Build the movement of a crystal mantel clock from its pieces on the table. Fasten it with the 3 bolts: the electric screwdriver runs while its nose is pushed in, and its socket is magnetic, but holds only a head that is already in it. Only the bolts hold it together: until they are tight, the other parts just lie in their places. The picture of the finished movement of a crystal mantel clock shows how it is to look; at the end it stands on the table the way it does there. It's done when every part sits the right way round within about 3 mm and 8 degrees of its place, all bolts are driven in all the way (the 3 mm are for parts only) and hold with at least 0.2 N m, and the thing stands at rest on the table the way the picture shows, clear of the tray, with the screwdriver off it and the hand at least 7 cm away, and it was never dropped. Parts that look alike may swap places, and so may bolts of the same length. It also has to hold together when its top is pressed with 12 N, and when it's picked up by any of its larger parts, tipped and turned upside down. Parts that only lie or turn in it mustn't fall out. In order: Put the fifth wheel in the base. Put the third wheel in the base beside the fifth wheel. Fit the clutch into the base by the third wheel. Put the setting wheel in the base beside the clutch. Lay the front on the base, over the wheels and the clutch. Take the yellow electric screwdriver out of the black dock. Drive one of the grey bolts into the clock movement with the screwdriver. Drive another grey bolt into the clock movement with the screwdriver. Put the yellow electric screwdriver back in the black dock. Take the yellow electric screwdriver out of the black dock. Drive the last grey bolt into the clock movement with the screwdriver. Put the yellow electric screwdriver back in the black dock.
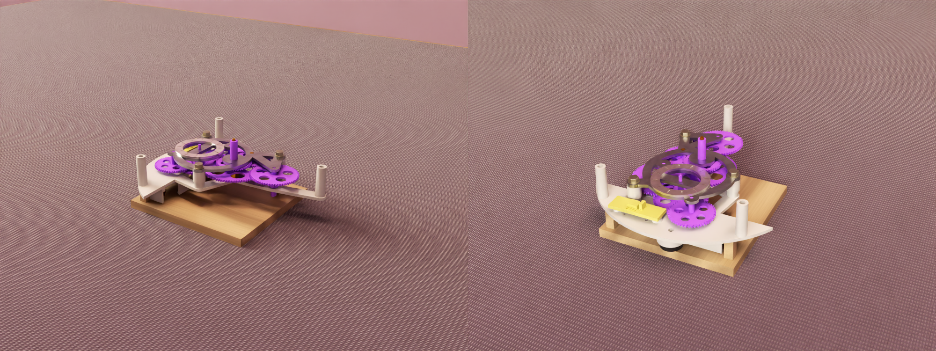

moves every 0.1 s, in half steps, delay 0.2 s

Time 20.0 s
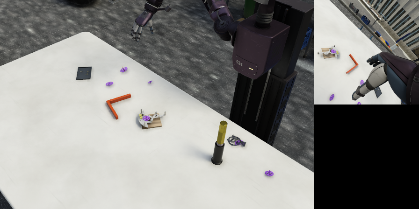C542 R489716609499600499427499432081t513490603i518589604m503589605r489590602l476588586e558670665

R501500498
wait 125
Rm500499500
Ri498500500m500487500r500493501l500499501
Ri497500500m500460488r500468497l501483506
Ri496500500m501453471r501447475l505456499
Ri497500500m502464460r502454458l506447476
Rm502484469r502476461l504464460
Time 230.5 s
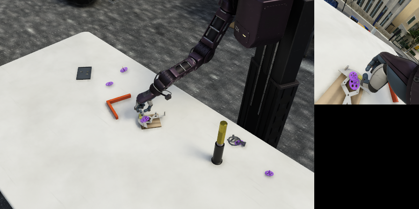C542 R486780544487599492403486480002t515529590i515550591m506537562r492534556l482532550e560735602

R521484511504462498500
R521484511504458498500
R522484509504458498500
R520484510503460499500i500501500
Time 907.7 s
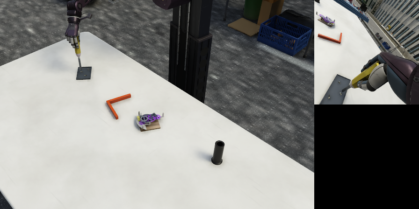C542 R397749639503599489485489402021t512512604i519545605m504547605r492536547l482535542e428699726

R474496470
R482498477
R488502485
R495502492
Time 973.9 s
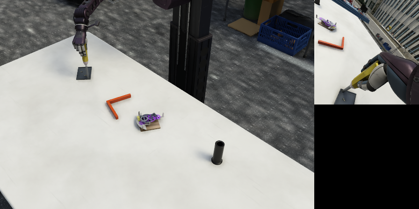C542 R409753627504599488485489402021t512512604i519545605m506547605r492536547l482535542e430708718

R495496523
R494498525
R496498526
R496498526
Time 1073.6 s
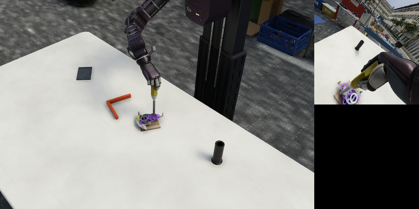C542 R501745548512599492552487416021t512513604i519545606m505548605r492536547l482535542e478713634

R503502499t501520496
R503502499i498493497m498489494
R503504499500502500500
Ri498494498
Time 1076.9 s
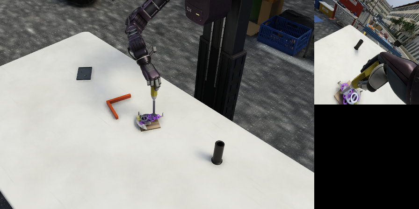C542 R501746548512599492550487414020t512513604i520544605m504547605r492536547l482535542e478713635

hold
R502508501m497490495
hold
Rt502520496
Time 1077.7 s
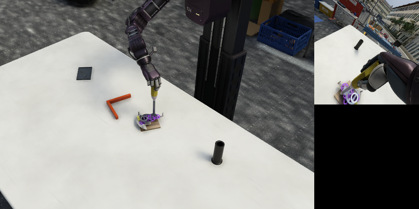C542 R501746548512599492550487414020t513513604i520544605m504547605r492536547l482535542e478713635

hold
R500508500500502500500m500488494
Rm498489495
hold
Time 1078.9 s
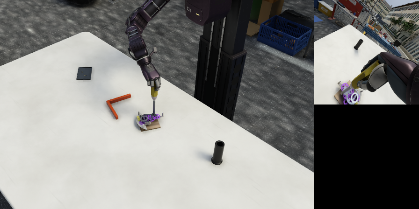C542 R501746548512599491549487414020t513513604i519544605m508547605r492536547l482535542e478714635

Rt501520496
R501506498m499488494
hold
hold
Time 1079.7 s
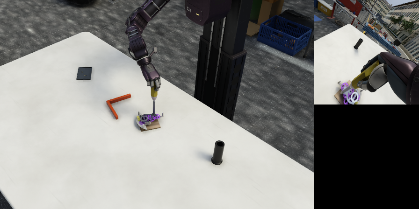C542 R501746548511599492548488413020t512513604i520544605m506547605r492536547l482535542e478714635

hold
R503508499
R502506501500502500500
hold
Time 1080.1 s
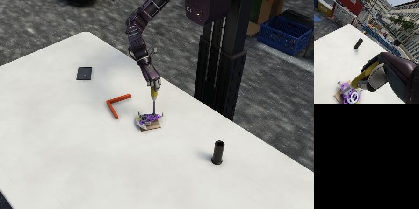C542 R501747548511599492548487413020t513513604i520544605m504547605r492536547l482535542e478714635

hold
R502508501
hold
hold
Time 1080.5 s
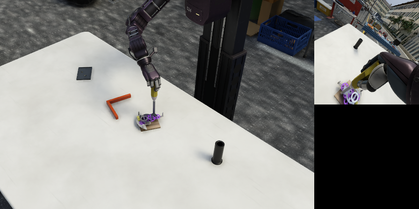C542 R501747548511599492548487413020t513513604i520544605m504547605r492536547l482535542e478714635

hold
R501498498t506520497i499495498m500487493
hold
hold
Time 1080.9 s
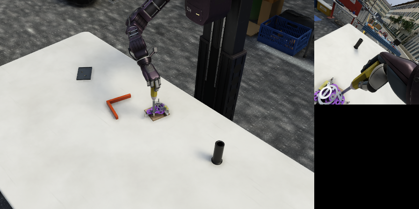C542 R501747548511599492548488413020t510513604i520543605m505547605r492536547l482535542e478714635

Rt502520496i498493497m498489494
hold
hold
hold
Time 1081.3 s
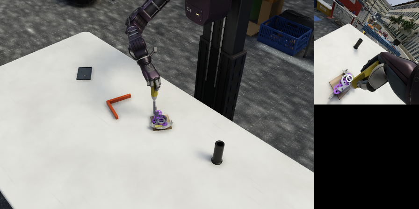C542 R501746548511599492548487413020t513513604i520544605m508547605r492536547l482535542e478714635

Ri498494497m497489494
Rt502519496m497490495
Rt502517497i498495498m497491495
Rt502516498i499496499
R502500501t501515498
Rt500514498m500490495
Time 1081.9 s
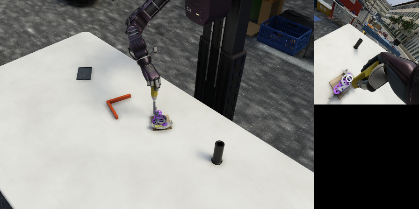C542 R501746548511599492548487413020t513513604i520544605m506547605r492536547l482535542e478714635

Rt500513498
R503502499
Rt500513498m499491496
hold
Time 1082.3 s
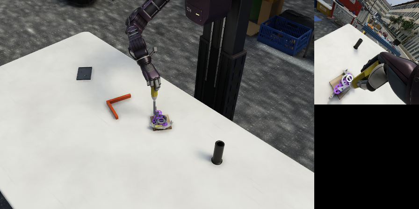C542 R501746548511599492548487413021t514513604i520545605m506547605r492536547l482535542e478714635

Ri499496498
Rt499512498
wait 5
Rt499512498
hold
hold
Ri499497499
Rt498512498
hold
hold
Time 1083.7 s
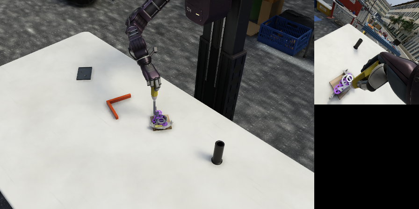C542 R501746548511599492548487413021t513513604i520545605m505547605r492536547l482535542e478714635

hold
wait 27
Rt498512498
hold
hold
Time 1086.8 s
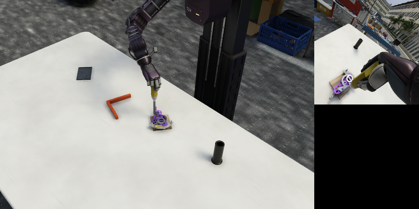C542 R501746548511599492547487413021t513513604i520545605m505547605r492536547l482535542e478714635

hold
hold
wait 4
R505502496501500503500
R514502490506500509500
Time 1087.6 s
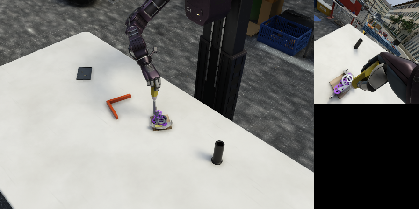C542 R501746548511599492547487413021t512512604i520545605m505547605r492536547l482535542e478714635

R522502480512500515500
R530506471516500519500
R533508466520500522500e512466435
R537510467521500523500e511454429
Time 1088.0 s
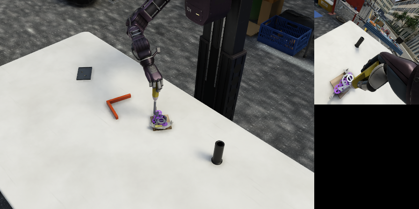C542 R503746546505600497548495412021t512512604i520545605m505547605r492536547l482535542e479712632

R535512470521500523500e513450430
R532512471518500521500e520454434
R529512473517500518500e525458438
R525512475516500517500
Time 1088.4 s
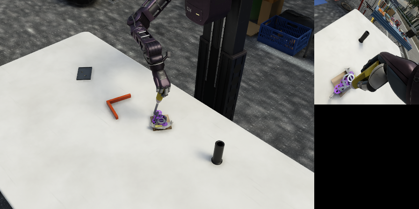C542 R510748540490599512547515413021t512512604i520544605m505547605r492536547l482535542e481705618

R519510481513500513500t500513498e527472456
R511500490
R502488497e495478492
R500476504497500498500
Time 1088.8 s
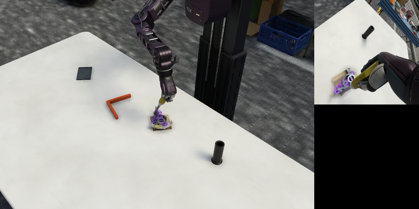C542 R514750536481596522545529416021t512512604i520544605m505547605r492536547l482535542e487698607

R497474505e481476504
R500482504
hold
hold
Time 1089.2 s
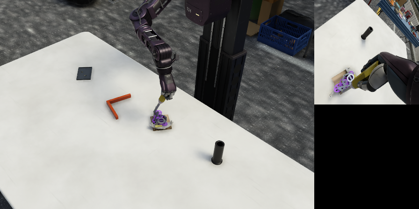C542 R513747536481596521545527415021t512512604i520545605m505547605r492536547l482535542e485694607

hold
Rm500491495
hold
hold
hold
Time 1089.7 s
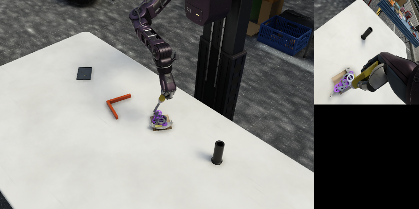C542 R513747536481596521545527415021t512512604i520545605m505547605r492536547l482535542e484693607

hold
hold
Rt501513498
hold
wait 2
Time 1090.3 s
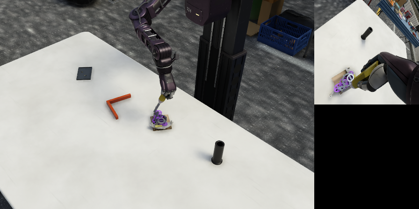C542 R513747536481596521545527415021t512512604i520545605m506548605r492536547l482535542e484693607

hold
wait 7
Rm498490495
hold
hold
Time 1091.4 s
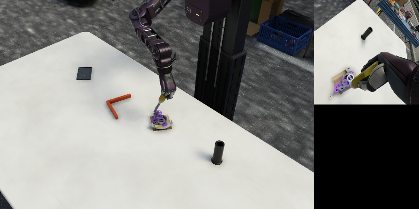C542 R513747536481596521545527415021t513512604i520545605m506547605r492536547l482535542e484693607

hold
hold
hold
hold
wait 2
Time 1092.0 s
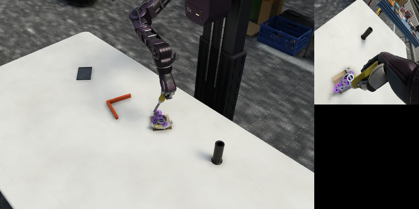C542 R513747536481596521545527415021t513513604i520545605m504547605r492536547l482535542e484693607

hold
hold
hold
hold
hold
hold
Rt499512498
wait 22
Rt499512498
hold
hold
hold
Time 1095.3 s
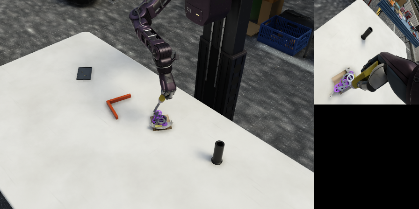C542 R513747536481596521545527415021t512513604i520545605m504547605r492536547l482535542e484693607

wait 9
Rt498512498
hold
hold
Rt499512499
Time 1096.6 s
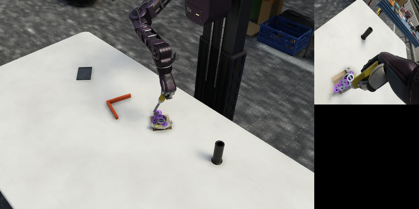C542 R513747536481596521545527415021t512513604i520545605m504547605r492536547l482535542e484693607

hold
hold
hold
Rt500512498
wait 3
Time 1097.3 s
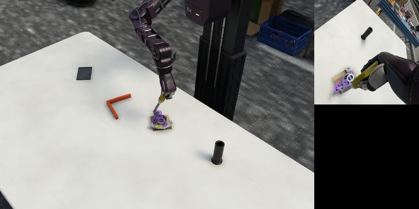C542 R513747536481596521545527415021t512513604i520545605m504547605r492536547l482535542e484693607

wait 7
R496492507495500497500
R488484516489500491500
R476476527483500482500
R470470533480500478500
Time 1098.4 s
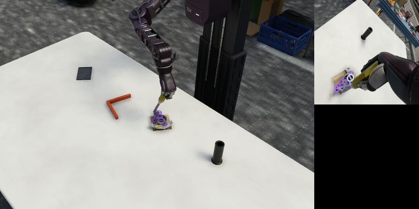C542 R513746537482596520546526415021t512513604i520545605m504547605r492536547l482535542e484693608

R465466537477500476500
R464464534477500476500
R464460534477500476500
R465454533479500477500
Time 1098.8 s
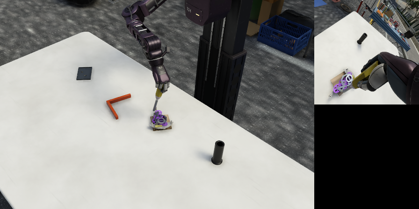C542 R507741542495600507548508413021t512513604i520545605m504547605r492536547l482535542e475696620

R452462524484504483500
R429474512494510491500
R411490503499516497500
R407502501500518500500t500513498
